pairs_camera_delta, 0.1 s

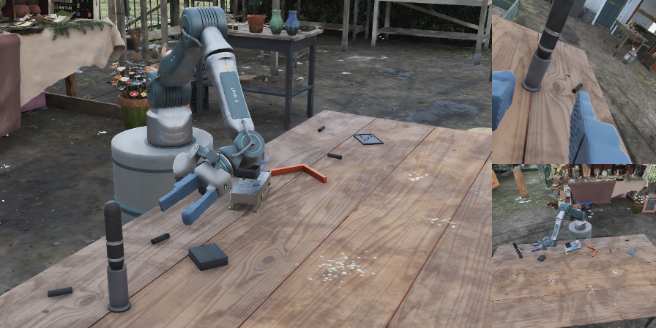R -176 90 1354, -71 50 -49, -70 -41 59, 58. Base. Camera 703, 1 -94 -34

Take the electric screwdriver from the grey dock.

position x=-19 y=+27 z=-40 rotation rx=-7.9 ry=-0.4 rz=+3.4 | base forward=+0 left=+0 turn_left=+0.0
